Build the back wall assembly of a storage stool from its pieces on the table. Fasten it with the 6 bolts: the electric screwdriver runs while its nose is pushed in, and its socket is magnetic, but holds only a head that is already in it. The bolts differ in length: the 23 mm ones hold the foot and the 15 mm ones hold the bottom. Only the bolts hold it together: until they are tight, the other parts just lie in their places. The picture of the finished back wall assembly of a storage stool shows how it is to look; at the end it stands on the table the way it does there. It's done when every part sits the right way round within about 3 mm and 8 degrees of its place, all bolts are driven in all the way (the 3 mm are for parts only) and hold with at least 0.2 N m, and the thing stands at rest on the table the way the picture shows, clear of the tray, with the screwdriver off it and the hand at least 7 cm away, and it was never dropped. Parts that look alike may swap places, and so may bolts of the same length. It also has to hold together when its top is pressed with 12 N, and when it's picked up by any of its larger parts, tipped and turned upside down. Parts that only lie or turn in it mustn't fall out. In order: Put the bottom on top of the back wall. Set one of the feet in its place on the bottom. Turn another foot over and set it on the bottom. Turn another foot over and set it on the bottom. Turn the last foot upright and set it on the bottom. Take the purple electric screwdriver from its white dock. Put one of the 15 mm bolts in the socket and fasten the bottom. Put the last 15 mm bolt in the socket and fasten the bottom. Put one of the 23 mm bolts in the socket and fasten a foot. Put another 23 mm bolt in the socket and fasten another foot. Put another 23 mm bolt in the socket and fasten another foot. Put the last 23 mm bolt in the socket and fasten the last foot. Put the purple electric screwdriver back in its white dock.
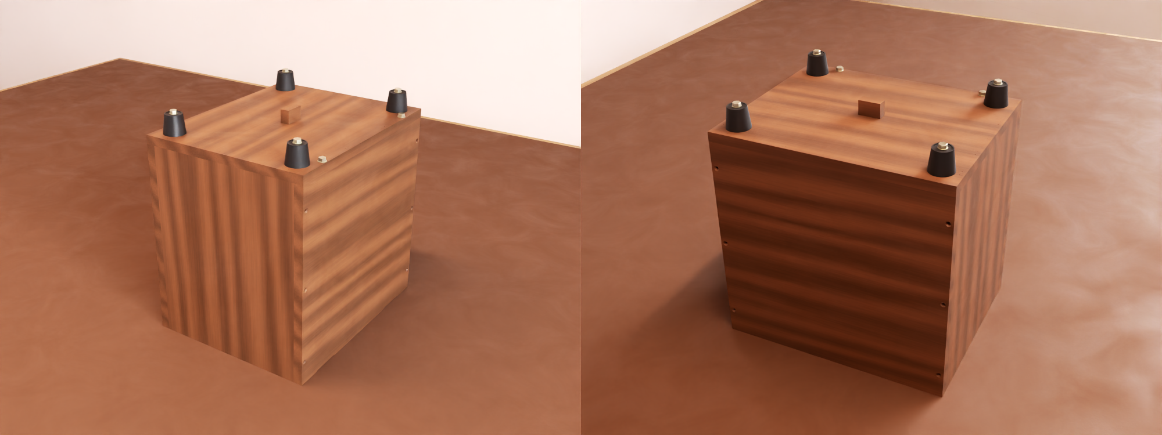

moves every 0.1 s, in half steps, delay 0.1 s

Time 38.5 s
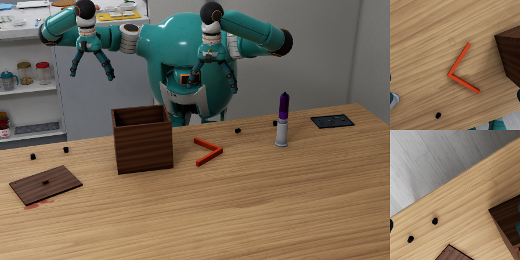C527 R405654677500600500597500477126t500425646i512574647m488574647e358629724 L511646626500600500403501522126t500575645i512426647m488426647e569621660

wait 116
B501501504
B503503514
B507506528
B511509543
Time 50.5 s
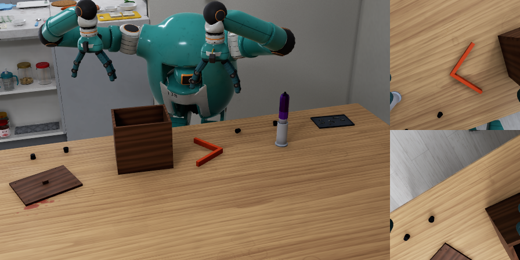C527 R407653674500600500598500480126t500425646i512574647m488574647e359629722 L516646626501600499402501520126t500575645i512426647m488426647e571621661

B514511555
B515513563
B516515569
B517515571
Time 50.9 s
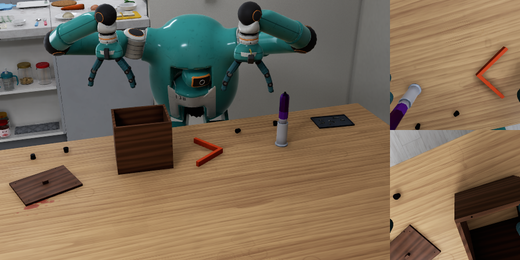C527 R429654654500600500600500497126t500425646i512574647m488574647e372629695 L544646625501600500400501502126t500575645i512426647m488426647e590621668

B517515570
B516514565
B513512557
B511509546
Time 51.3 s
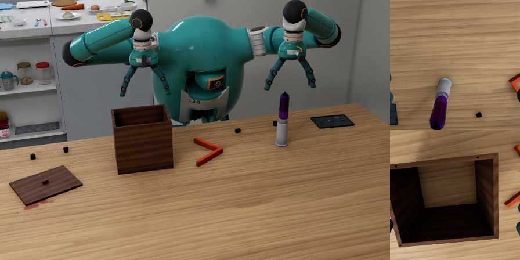C527 R460654635500600501598500518126t500425646i512574647m488574647e395629663 L578646630500600500402500482126t500575645i512426647m488426647e615621683

B508507533
B504504519
hold
hold
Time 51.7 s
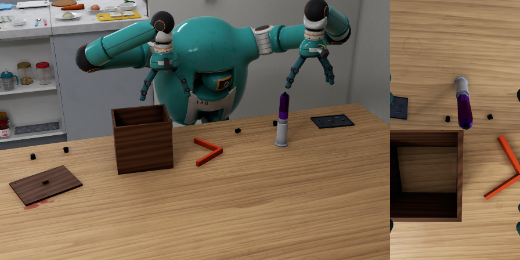C527 R474654629500600500596500526126t500425646i512574647m488574647e410629649 L592646635500600500404500473126t500575645i512426647m488426647e626621693

hold
hold
hold
hold
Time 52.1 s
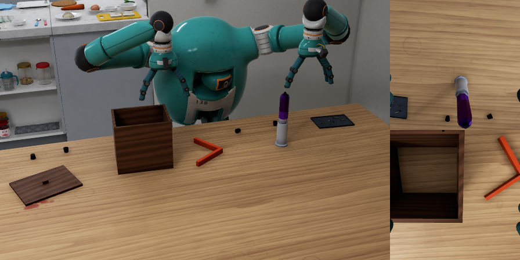C527 R473654630500600500597500526126t500425646i512574647m488574647e409629649 L591646635501600500404501473126t500575645i512426647m488426647e625621693

hold
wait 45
Rt500502500i500498500m500498500
R494500497500498500500t500505500i500495500m500495500
R485498494500494500500t500507500i500493500m500493500e486492512
